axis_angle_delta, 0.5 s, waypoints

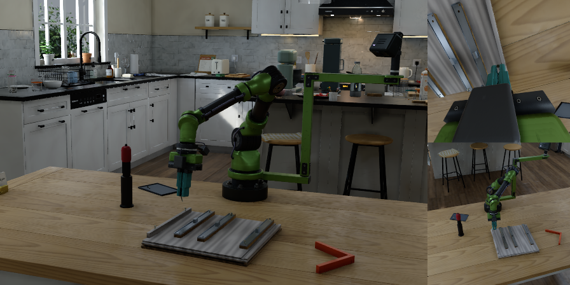R 391 -94 864, 17 -2 -99, -17 -99 -1, 6. Camera 1947 514 1327, -93 -31 -18, -31 95 2

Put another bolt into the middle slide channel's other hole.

position: 6.7 4.6 -0.7; rotation: 0.03 -0.29 0.96 35.5; gripper: 0.0
